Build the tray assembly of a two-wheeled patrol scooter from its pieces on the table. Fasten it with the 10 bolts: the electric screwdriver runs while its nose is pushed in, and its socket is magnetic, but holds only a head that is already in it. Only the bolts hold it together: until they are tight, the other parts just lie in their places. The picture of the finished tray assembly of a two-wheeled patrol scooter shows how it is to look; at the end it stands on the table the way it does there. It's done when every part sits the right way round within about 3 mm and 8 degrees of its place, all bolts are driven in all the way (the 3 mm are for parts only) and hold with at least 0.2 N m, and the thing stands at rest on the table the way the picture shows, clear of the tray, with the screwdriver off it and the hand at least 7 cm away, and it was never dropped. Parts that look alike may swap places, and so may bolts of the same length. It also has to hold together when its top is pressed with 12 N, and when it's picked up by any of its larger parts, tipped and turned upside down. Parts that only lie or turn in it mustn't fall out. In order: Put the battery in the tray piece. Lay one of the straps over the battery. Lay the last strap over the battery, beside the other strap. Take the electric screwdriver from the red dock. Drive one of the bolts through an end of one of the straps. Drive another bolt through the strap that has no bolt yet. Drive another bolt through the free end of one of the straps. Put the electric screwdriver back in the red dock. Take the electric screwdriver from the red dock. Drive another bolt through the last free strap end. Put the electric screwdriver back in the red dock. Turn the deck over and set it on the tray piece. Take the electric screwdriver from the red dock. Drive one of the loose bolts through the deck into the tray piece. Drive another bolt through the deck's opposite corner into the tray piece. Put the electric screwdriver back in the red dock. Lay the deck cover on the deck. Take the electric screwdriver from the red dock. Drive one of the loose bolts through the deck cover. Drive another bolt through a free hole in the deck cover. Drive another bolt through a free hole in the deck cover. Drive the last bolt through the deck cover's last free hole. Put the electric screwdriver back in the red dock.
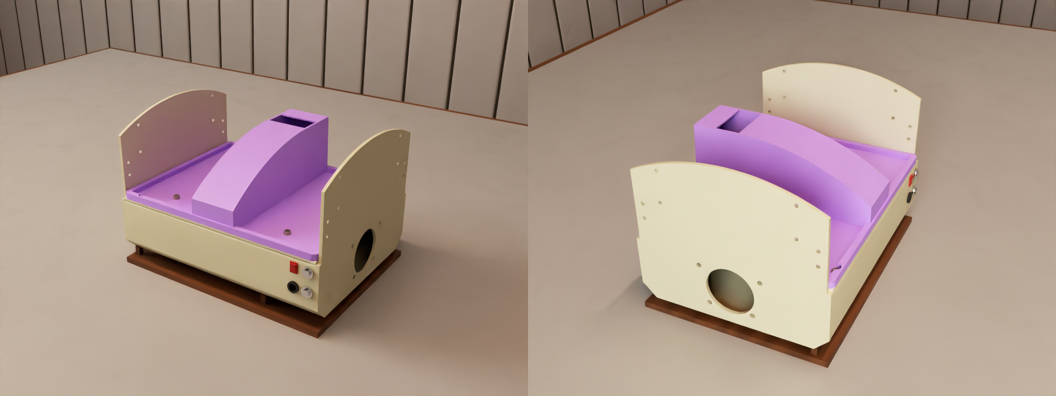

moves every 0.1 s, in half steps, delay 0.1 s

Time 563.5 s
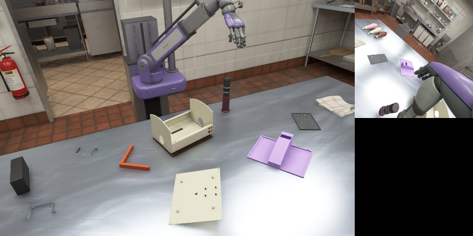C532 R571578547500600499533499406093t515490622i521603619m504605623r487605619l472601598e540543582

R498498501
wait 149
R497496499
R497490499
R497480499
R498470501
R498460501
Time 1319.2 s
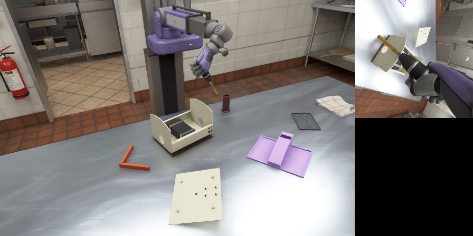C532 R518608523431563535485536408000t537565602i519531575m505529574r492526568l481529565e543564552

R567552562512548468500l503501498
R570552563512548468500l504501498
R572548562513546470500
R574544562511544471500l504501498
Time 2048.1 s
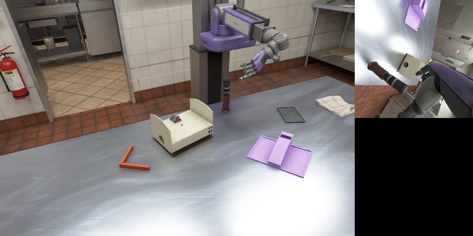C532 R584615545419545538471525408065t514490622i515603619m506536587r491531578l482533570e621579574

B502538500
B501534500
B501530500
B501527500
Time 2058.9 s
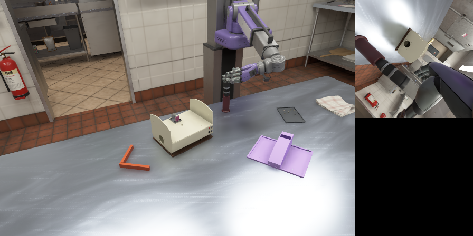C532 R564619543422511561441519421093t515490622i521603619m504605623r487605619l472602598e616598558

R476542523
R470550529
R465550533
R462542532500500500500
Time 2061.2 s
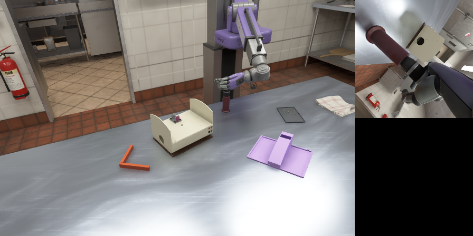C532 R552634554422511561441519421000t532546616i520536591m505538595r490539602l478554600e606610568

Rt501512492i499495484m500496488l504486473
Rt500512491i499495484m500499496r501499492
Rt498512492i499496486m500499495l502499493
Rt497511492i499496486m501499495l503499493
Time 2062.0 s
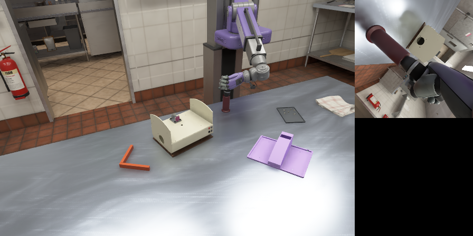C532 R551634554422512561441519421000t535564601i519534579m506529575r492526571l480529567e606609568

R502486499t498509494i500496484
R502472499t498509494i500496483m500500496r500500493l503500492
R501458502501500502500t498509495
R499444503t498509495i500496482r499500493l503500492
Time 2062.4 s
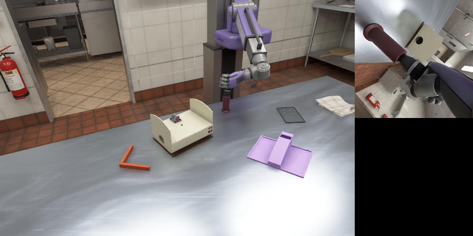C532 R552629554422511561441519421000t535565601i519533578m506529574r492526570l480528566e606606568

R499430503r499500492
R499422503i500496481l503500491
R497422503t497510495i500497482m499500496r500501492
R496428501i500497481l503501491
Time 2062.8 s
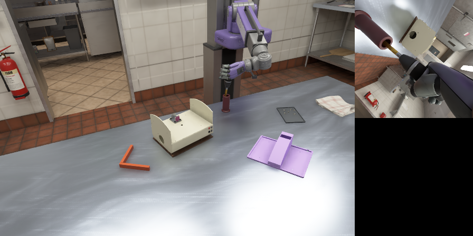C532 R552615554422511561442520421000t535564602i519533578m506529574r491526570l480528566e606594569

R496442501r500501492
R498458501i500497480r500501491
R498476501t498511493m500500496l503501491
R500488500i500497479
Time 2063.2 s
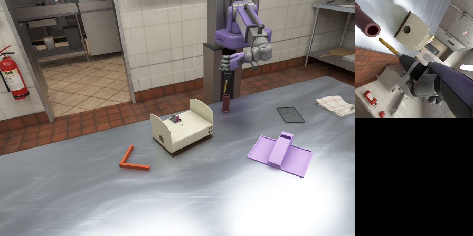C532 R551606554422511561441519421000t534564603i519533578m505529574r492526570l480528565e606587569

Rt498511492
R501498502i500498478r500502491l503502491
Rr500502490
Rt497511492i500498477m501500496
hold
Ri500498476l503501490
Rm500500497
hold
Ri500498475r499502489
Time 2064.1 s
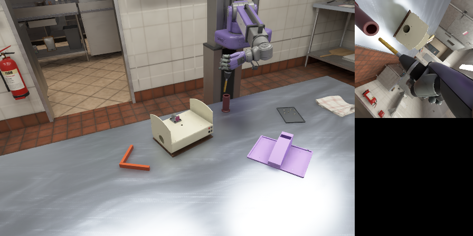C532 R551606554422510561441519421000t535565602i519533577m506529574r491526569l480529565e606587569

Rt498511492
Rl504502490
hold
Rt498511493
R498498501497500499500i501498475r500502489l505502490
hold
hold
R501498502499500498500r500502488l505502490
hold
hold
Rm499500497
hold
hold
Ri500498475l504502490
Rr500502487
Rm500500498
hold
Rl503502490
Rm501500498
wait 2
Rl503501490
hold
Rr499502486l502501490
hold
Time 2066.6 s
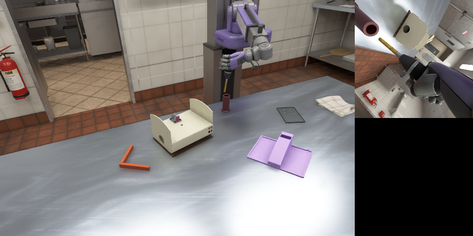C532 R551606554422511561441519421000t535565602i519533577m506529574r491526569l479528564e606587569

hold
Rl502502491
Rm499501498
Rl502501492
Rr500502486
hold
Rl502502494
Rm500500497
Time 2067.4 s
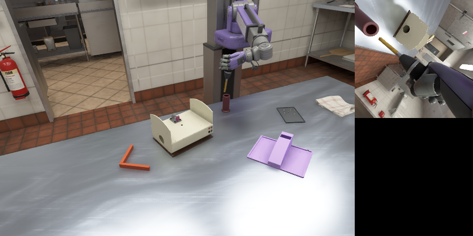C532 R551606554422511561441519421000t535565602i519533577m505529574r492526569l479529557e606587569

Rl503501497
Rl504501499
Rr500503485
Rl505500500
Rl505500501
Rm501499497l506501501
Rt497510493l506501502
Rl506501503
Rl506501504
Rt497510494l506502505
Rl506502506
hold
Rm499500497l507502507
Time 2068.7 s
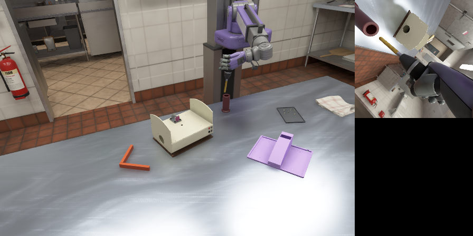C532 R551606554422511561441519421000t535565602i519533577m506529574r492526570l480528559e606587569

Rl507503508
hold
Rt498510494r499503484l507503509
hold
Rl507504511
R503494497501498497500r499502483l507503510
R511490490504494492500i499498475l507504511
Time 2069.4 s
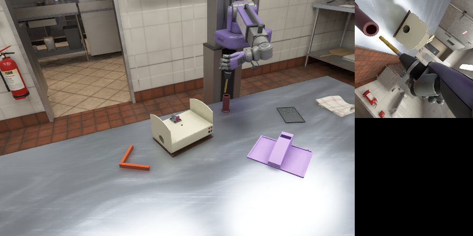C532 R551606554421511561442520421000t536565603i520533577m505529574r492526570l481528560e606586569

R524492477508490485500l507505511
R539498466516484478500l507504511
R552508453520478472500t498510493l507505512
R560522441523474467500r499502482
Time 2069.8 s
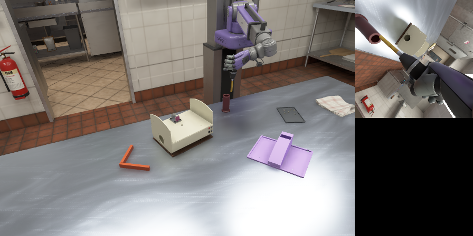C532 R558606547417515554454535419000t536565603i519533577m505529574r492526570l481528561e611581566

R565538438524472464500l508505513
R567548437524472464500m500500496
R566552440524474464500l507506513
R569554441522476465500l507507514
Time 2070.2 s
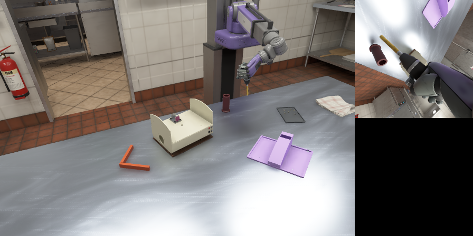C532 R572616533413526542479557420000t536566602i519533577m506529574r492526570l481527561e617580557

R568554445520478466500r498502481
R569556447521478468500
R571558446521478468500t498509494l508507514
R573558448519478468500
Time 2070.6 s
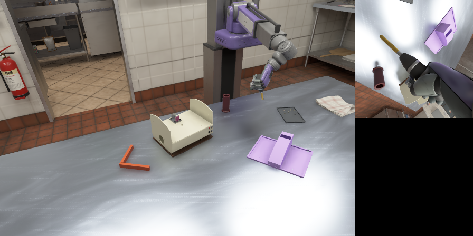C532 R586627522414538533504570429000t536566602i519533577m506529574r492526570l481528562e622583547

R574558452519478468500i498498476l508508515
R575560453519478470500
R574560456518480471500
R576562457518480471500l508509515
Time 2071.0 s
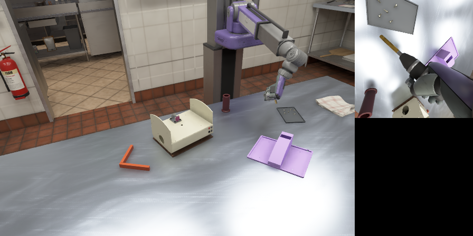C532 R601640512418550527527576441000t537566602i519533577m506529574r491526570l481528562e629588535

R575558460518482471500t497508495m500500495l508509516
R576558462518482473500
R571556467517482475500r499502480l508510516
R562550472514486478500i499498476
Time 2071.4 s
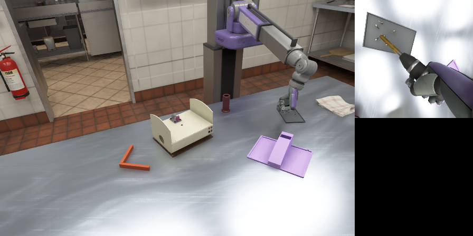C532 R616652503423560524547577456000t536566602i519533577m506529574r491526570l481528562e635596524

R546538480509490482500l508510517
R530526488504494488500l508511517
R516516497502496493500
hold
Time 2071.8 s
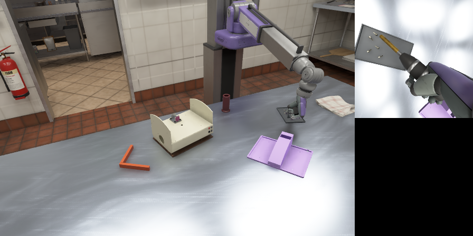C532 R623659500427564522554575462000t536566602i519533577m506529574r491526570l481528563e638600520

R501500502501500496500t498507495l508512517
hold
R498496501t498507496i500498476l508513517
Rt498507496i500498475l500498495
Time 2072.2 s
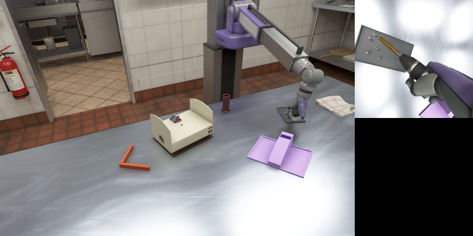C532 R623659500428565523555574462000t536566601i519533577m505529573r491525569l482534579e638600520

Rr500503481l500495488
Rl500495490
Rr500503482l501498493
Rl501499494
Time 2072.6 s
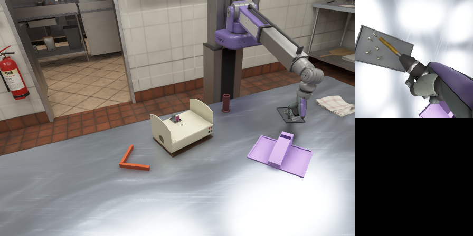C532 R623659500428565523555574462000t536565602i519532577m505529573r491525568l480529568e638600520

Rl501500496
Ri500498475m500501497r501503482
Rr501503483l502500497
hold
R500496500502500499500t497508495l503500496
hold
Rl503500495
Rl503499494
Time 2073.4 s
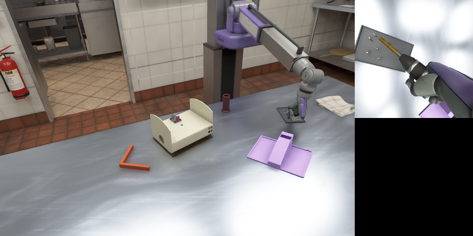C532 R623659500427565523555575463000t536565602i519532577m505529573r492525568l480529567e638600519

R499498503r500503484
Rl503499494
Rm501500498l503500493
hold
hold
Rl503500493
Rm500501498
Rr500504485l504500492
hold
Ri501498475
Rt498507495
hold
Ri500498475l504500492
Rm500500498
Rl504501491
hold
hold
Rr501503486
hold
Rl505501491
Rt498508496
hold
hold
Rl505502490
Rr500504486
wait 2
Rr500503486
Rl504502490
Ri499498475
Rl503501490
hold
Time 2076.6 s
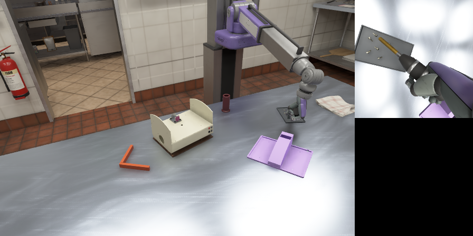C532 R623659500427565523555575463000t536565602i519532577m506529574r491526569l480529564e638600519

Rt498509494l502501491
Ri500498475m501500499r500503486
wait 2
Rl502501491
hold
Rm500500498
hold
Rl503500498
hold
Rm499500498l504500500
Rl504500500
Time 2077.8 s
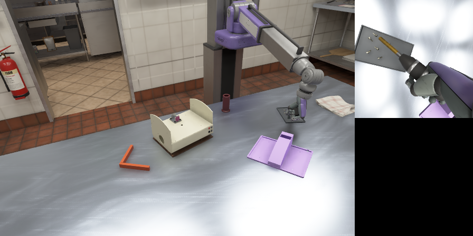C532 R623659500427565523555575463000t536565602i519532577m505529574r491526569l479528558e638600519

hold
R503500501499498496500l504500501
R506506504500494494500i500498475l505501502
R508512506501492491500l506501502
R506516506501492491500l506502503
R504514507502494493500m501500498l505501503
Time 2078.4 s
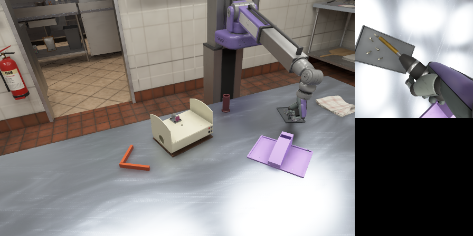C532 R625662501429567520559573465000t536565602i519532577m505529574r492526569l480528559e637602520

R504508507l505501503
R503502508l505501504
R503500509l506501505
R505498513
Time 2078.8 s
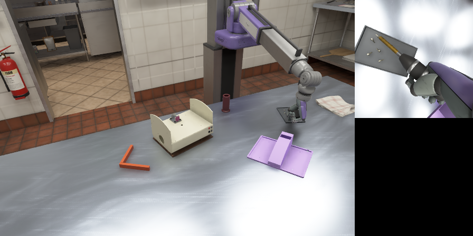C532 R626664502430568519561572467000t536565602i519532577m506529574r492526569l480528559e638603521

R508498516r501503485l506503506
R515496514500494500500l506503507
R523496505500486500500r500503484
R527496499501480497500
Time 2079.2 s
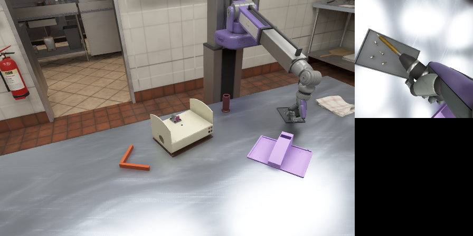C532 R628664504429568517562572468000t537565602i519532577m506529574r492526570l481528560e641604524

R525498498501480497500m499500497l506503507
R520496504499486498500
R511496509l506503508
R506496511i499498475
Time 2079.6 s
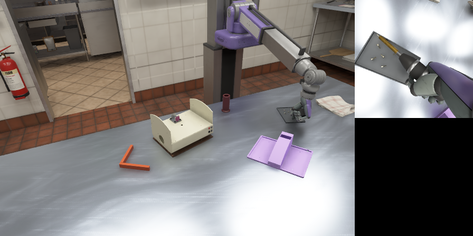C532 R632664504428568509565572476000t537565602i519532577m505529574r492526570l481528560e644603526

Rl507504509
hold
Rl507504510
hold
Rr499502483l507505511
hold
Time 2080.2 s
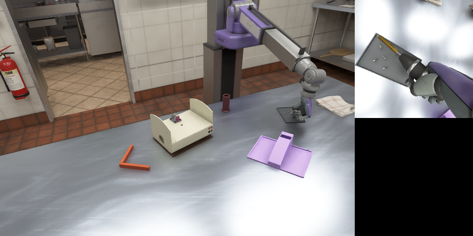C532 R633664505428569509565572477000t537565602i519532577m505529574r492526570l481528561e644603526

Rm500500496l507505511
Rl508506512
hold
R501496504l508506513
R502496506m501500496r500502482
Rl508507514
R502498506
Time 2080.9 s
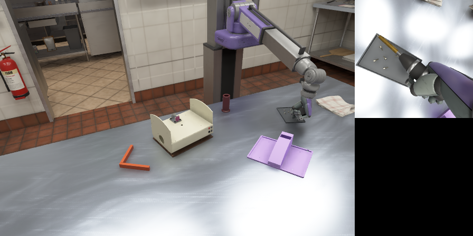C532 R633664505428569509565572477000t537565602i519532577m506529574r492526570l481528562e644603527

Rm500500496
Rl508508515
Rt497508495
Rl508509516
Rm499500496
Rr499502481
Rl509510517
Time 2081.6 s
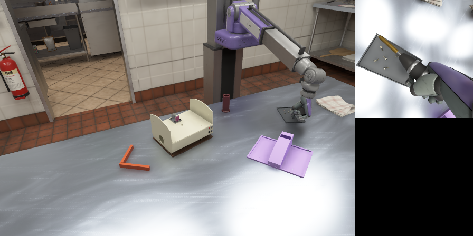C532 R633664505428569509565572477000t536565602i519532577m505529574r492526570l481528562e644603527

hold
hold
R501496502500500500500l500501502
Rl500497491
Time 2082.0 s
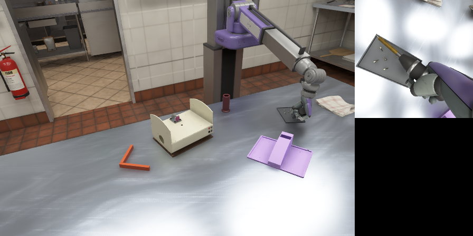C532 R633664505428569509565572476000t536565602i519532577m505529574r491525568l483533578e644603527

Rl499497490
Rm501500497r500503483
R501498502499498496500l501500494
R503500501497496491500l501500496
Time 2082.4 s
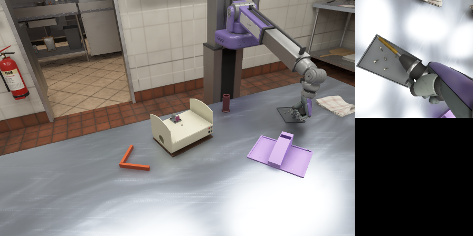C532 R633664505428569509566572477000t536565602i519532577m505529574r491525568l480530569e644603527

R504500501495494487500
R504502499496494482500
R506502498495490479500r501503483l502499497
R508502499493488473500l503499496
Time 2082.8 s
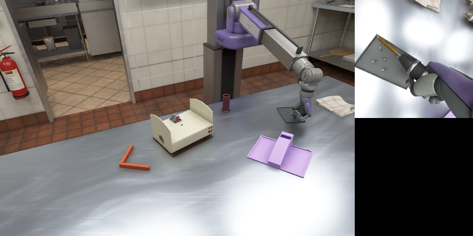C532 R634665504435576503574564478000t536565602i519532577m506529574r491525568l480530568e640603528

R508502499492486469500i500498475r501503484
R510504499491486467500l503499495
R510504499491486467500l503499494
R510502499491486467500l503499493
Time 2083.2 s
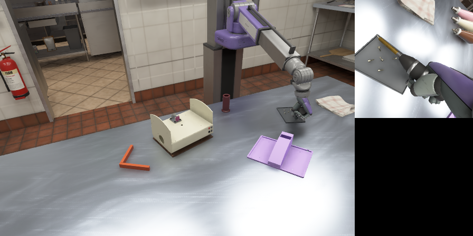C532 R637667503452588493587546483000t536565602i519532577m506529574r492525568l480529567e632603531

R512500498491484467500
R512500498491484467500l503499493
R513500500491486467500i501498475m500500498
R513500500491486467500l503500493
